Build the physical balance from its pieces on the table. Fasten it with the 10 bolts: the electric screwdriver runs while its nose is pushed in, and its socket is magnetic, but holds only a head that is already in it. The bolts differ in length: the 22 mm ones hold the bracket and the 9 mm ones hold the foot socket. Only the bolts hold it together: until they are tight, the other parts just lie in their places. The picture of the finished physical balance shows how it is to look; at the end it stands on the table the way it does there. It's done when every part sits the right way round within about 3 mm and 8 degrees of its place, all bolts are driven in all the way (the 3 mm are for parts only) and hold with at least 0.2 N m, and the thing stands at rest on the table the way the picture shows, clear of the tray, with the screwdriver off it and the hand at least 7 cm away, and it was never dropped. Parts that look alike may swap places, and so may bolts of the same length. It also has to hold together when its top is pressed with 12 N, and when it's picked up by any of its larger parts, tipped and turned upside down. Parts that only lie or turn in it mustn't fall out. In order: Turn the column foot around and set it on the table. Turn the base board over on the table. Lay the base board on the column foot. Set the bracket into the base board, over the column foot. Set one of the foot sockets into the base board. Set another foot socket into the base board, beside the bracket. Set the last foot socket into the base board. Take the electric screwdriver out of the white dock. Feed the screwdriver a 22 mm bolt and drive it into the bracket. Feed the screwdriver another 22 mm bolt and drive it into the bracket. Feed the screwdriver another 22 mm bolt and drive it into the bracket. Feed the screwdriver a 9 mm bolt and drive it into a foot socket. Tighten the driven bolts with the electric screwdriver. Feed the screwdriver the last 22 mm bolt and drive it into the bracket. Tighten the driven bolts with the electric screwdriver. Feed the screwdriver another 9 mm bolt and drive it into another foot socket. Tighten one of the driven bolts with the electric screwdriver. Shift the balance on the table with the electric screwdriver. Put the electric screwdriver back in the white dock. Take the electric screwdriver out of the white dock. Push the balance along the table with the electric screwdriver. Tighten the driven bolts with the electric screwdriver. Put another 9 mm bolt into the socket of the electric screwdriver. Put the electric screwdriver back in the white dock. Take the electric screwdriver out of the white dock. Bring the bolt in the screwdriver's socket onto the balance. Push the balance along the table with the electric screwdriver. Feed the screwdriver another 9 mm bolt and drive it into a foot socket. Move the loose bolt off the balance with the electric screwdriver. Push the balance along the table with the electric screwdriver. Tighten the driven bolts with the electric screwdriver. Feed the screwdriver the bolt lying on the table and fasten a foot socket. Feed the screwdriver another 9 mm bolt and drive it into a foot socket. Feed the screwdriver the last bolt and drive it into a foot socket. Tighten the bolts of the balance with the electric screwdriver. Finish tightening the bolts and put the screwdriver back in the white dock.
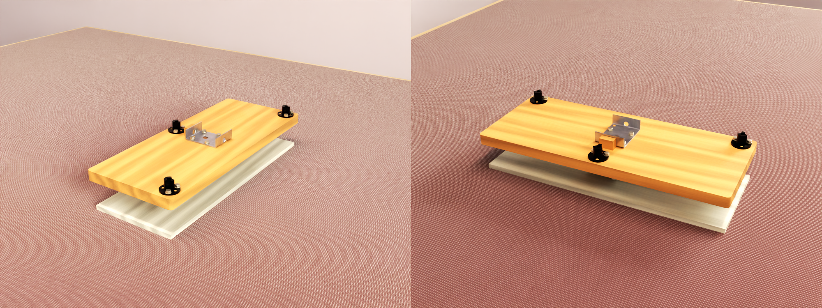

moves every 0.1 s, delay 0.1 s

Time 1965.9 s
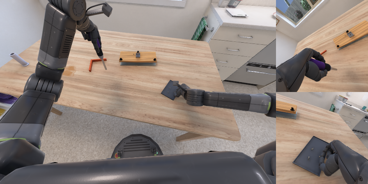C558 R562636337474595519556499583000t517539606i519551608m506544566r490542559l479541554e626561276 L447569364496600495519496402023t515474624i523436625m507436625r490457556l478458551e410573303 E497553

hold
hold
hold
hold
